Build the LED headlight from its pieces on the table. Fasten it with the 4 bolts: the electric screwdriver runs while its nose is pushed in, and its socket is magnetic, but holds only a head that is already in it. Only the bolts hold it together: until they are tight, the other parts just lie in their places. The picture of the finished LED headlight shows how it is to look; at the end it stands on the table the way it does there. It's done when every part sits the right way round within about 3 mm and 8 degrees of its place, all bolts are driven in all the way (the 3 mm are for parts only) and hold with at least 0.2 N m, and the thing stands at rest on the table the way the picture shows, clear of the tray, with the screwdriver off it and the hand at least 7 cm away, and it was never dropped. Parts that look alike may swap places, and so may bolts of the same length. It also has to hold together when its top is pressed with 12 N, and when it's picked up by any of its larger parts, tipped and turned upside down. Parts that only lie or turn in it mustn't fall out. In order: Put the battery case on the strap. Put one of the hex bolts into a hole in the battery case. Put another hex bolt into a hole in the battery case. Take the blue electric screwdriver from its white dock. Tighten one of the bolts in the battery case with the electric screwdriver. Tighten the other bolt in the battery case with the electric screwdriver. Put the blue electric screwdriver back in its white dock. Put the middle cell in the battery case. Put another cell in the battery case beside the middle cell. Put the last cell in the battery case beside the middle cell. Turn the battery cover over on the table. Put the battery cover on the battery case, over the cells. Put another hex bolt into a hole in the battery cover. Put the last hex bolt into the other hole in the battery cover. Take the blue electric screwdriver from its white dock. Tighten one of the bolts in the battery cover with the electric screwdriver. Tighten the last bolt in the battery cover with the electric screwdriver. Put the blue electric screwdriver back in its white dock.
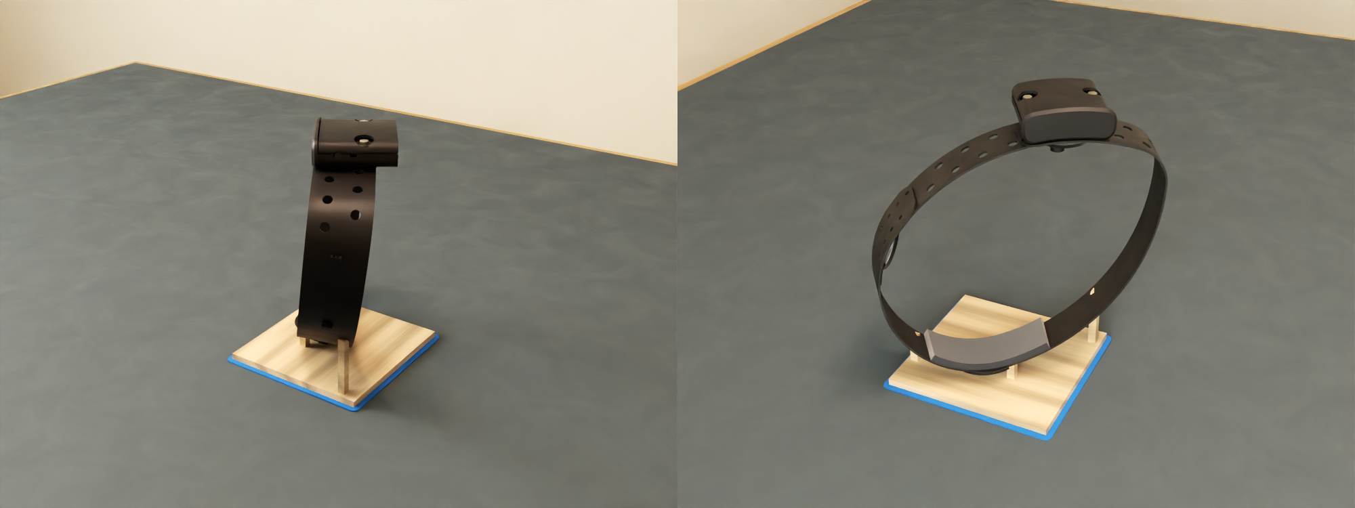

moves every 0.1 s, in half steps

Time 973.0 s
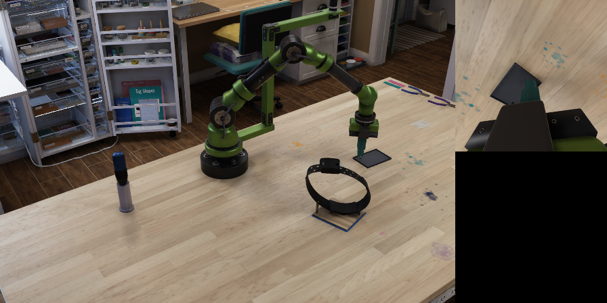C531 R609742642500600501401500517000e545641637

R503520510e509510496
R502514508
hold
hold
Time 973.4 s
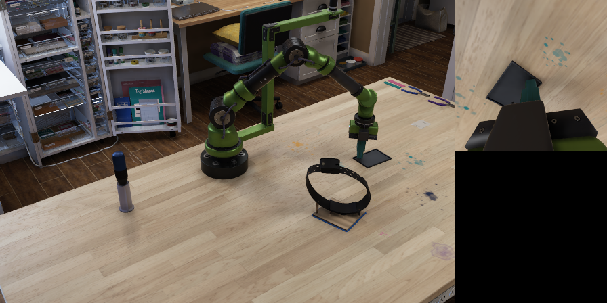C531 R610745643499600500402499518000e547642637

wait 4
R502502499
hold
R498502501
R497502499
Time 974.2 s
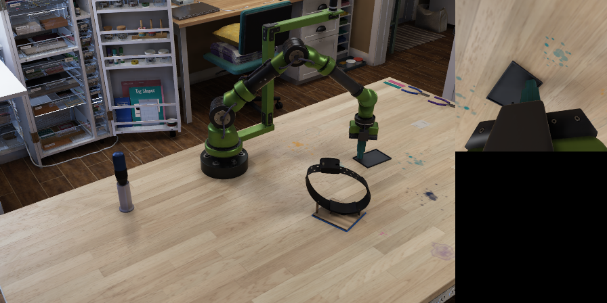C531 R610745643499600500402499518000e547642637

R497502499
R500502500
R500502500
R500504500
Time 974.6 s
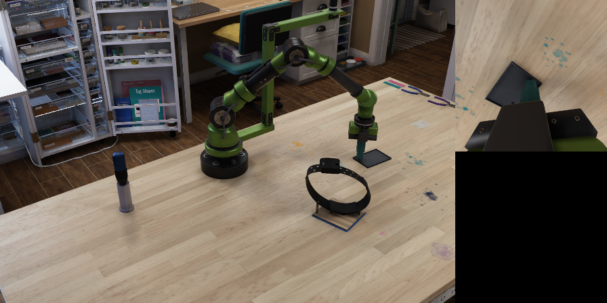C531 R610745643499600500402500518000e547642637

hold
R500502500
R500504500
hold
